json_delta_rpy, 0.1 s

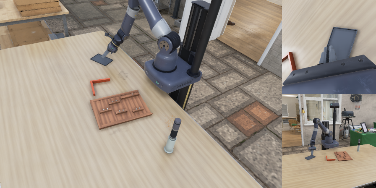R 332 -380 812, 63 -20 -75, -49 -85 -19, 6. Base. Camera 844 817 1641, -44 -59 -68, -84 54 8

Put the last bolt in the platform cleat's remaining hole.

{"arm": {"position": {"x": 1.4, "y": 22.7, "z": 7.6}, "rotation": {"roll": 5.3, "pitch": -0.9, "yaw": -3.9}, "grip": 0.00}}
